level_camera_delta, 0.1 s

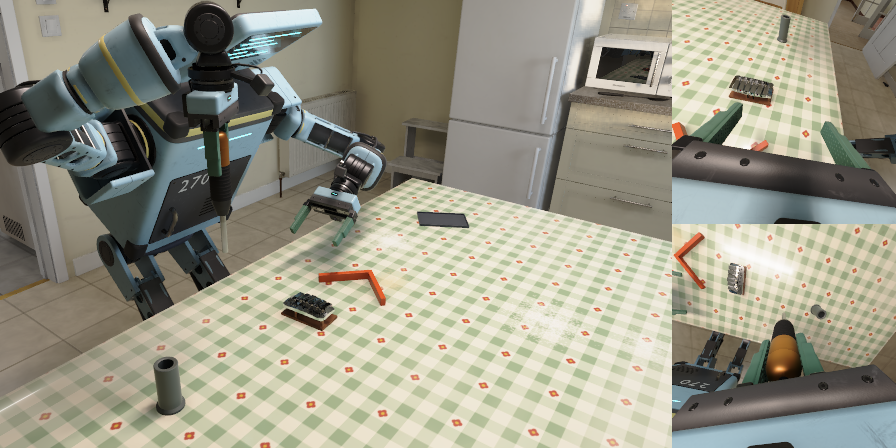R -182 279 836, 1 100 0, -10 0 -100, 34. L -33 548 1148, -46 50 -73, -84 1 54, 110. Base. Camera 1429, 1 41 91, 100 -3 0

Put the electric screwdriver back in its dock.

R472518462500500500466 L500499502500500500500 B500500500
